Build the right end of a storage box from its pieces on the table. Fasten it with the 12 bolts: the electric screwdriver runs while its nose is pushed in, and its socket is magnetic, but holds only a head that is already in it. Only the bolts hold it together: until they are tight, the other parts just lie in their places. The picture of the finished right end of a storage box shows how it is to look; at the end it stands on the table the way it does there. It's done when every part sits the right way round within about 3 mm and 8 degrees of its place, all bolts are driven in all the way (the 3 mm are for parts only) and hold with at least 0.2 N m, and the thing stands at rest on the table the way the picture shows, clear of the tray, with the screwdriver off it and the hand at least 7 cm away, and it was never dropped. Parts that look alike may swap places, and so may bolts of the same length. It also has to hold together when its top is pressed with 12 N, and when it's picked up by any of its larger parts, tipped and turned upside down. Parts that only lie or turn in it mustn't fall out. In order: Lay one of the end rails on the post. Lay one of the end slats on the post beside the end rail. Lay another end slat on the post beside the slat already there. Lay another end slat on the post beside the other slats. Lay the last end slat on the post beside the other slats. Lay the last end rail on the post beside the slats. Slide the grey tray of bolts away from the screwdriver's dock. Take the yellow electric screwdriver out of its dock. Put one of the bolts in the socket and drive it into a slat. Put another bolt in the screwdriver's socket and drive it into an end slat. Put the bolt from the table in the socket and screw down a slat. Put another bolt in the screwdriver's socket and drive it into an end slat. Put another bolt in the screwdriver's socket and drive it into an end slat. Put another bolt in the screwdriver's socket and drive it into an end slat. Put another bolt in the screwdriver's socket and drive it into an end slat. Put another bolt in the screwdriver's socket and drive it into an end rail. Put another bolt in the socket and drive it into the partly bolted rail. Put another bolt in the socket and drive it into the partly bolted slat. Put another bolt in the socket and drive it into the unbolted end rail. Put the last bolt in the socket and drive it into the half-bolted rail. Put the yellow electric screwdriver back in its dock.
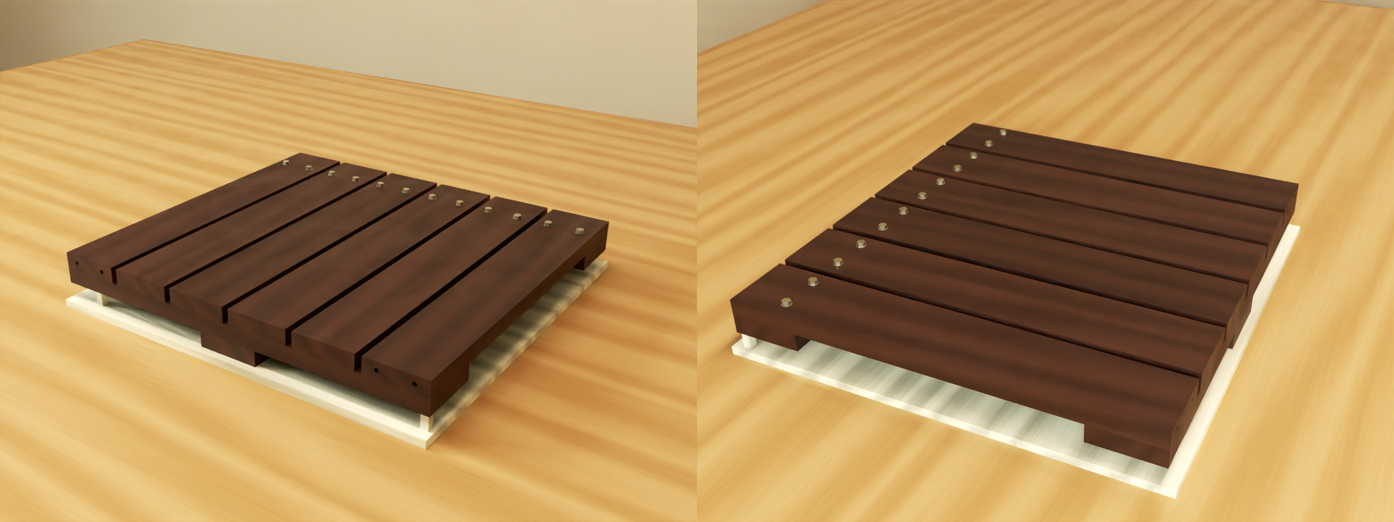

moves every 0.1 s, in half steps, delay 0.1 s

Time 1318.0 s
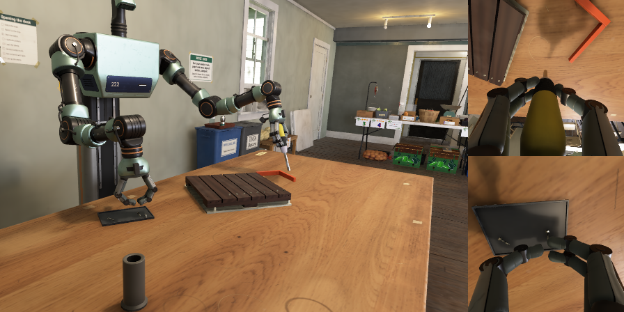C513 R431593488513599493593490535005t500488630i512510631m488510631e364549541 L557555598522593471565508575023t500520645i512482646m488479646e474529650

R499486494509592489500
R497490493508578491500
R498492496506550494500
R498496499
hold
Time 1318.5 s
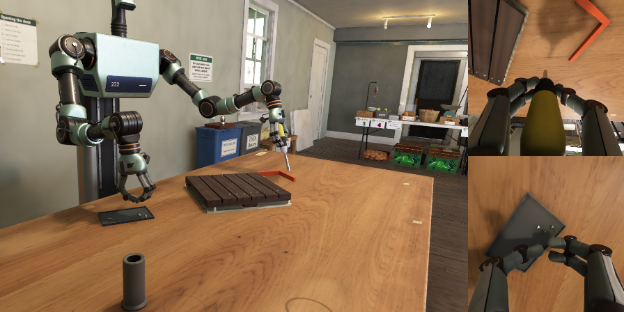C513 R431591487515598491594483470005t500488630i512510631m488510631e363549540 L557555598523593471565508576023t500520645i512482646m488479646e474529650

hold
hold
hold
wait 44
R498512503
R497528508
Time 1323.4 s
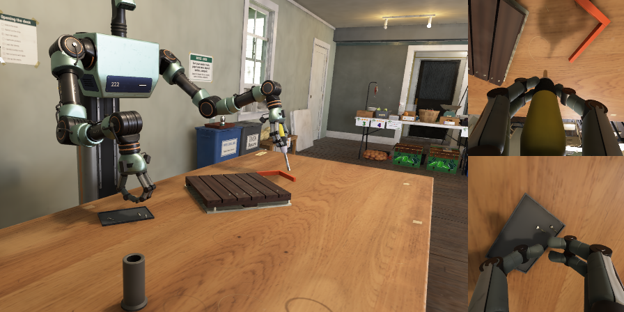C513 R431592487515598491594483470005t500488630i512510631m488510631e363549540 L557555598523593471565508575023t500520645i512482646m488479646e474529650

R498538511500498500500
R499538509
R499532504
R498524503
R497514501
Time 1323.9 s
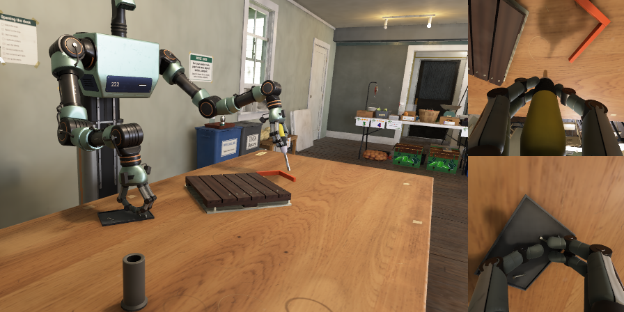C513 R431601489515598491594483471005t500488630i512510631m488510631e363550542 L557555598522593471565508576023t500520645i512482646m488479646e474529650

R497510501t500503500i500497500m500498500
R497506501t500505500i500495500m500495500
R499504502t500505500i500495500
R499502502t500504500i500496500m500495500
Rt500501500i500498499m500498499
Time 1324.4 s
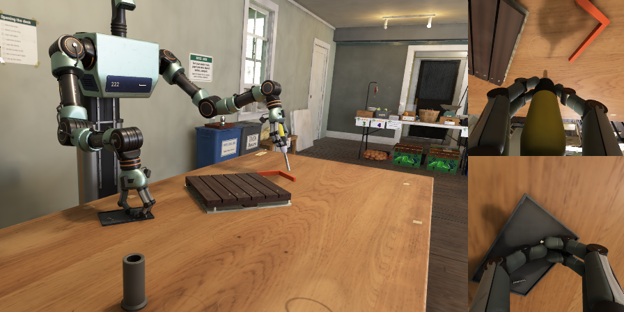C513 R431603489515598491594483471000t500493629i512506631m488506631e363551543 L557555598523593471565508576023t500520645i512482646m488479646e474529650

Rt500505497i500495497m500496497
Rt500509493i500491494m500493494
Rt500506495i500494496m500495496
Rt500504498i500496499m500497499
Rt500502499i500498500m500500501
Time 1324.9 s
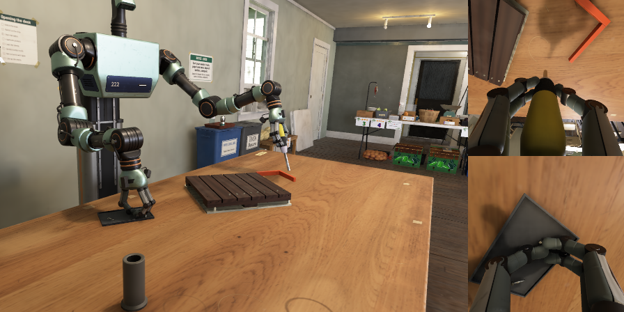C513 R431603489515598491594483471000t500495628i512504629m488503628e363551543 L557555598523593471565508575023t500520645i512482646m488479646e474529650

R498498503
R498494503t500501499i500499500
R499488502
R498476499i500498500
R498464499t500502499
